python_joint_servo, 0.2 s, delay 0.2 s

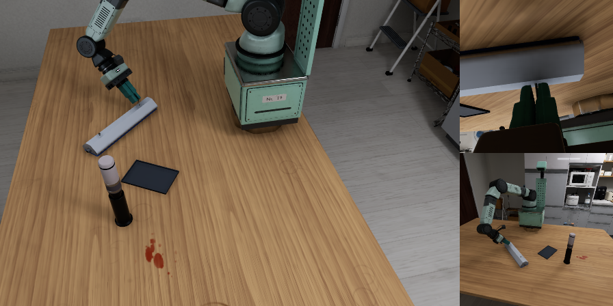R joints 27 70 15 78 1 72 22, 425 -110 64, -51 42 -75, -63 -77 -1, 6. Camera 345 1025 859, -17 -70 -70, -98 22 2
arm.servo_j([0.475, 1.214, 0.266, 1.356, 0.015, 1.261, 0.384])
arm.gripper.move(0.006)

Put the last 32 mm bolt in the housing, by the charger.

arm.servo_j([0.472, 1.232, 0.263, 1.345, 0.013, 1.254, 0.381])
arm.gripper.move(0.000)
